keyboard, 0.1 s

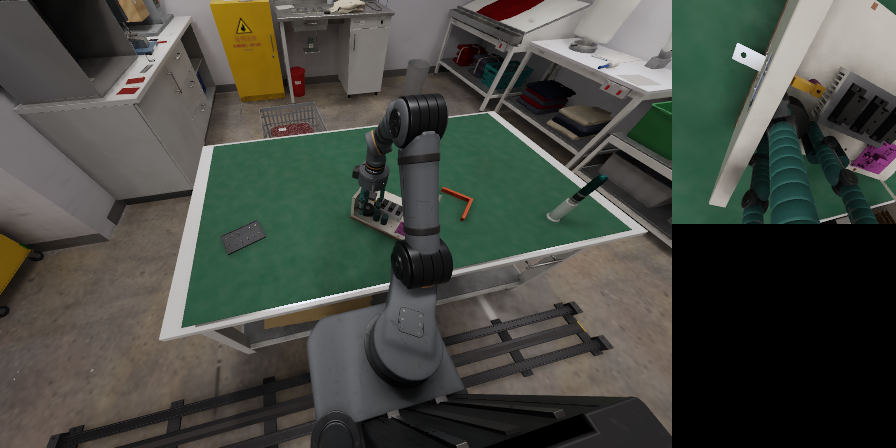R 129 681 591, 0 100 1, 81 -1 59, 54. Base. Camera 725, 0 80 60, 100 0 0

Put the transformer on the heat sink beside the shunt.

> f1 x7
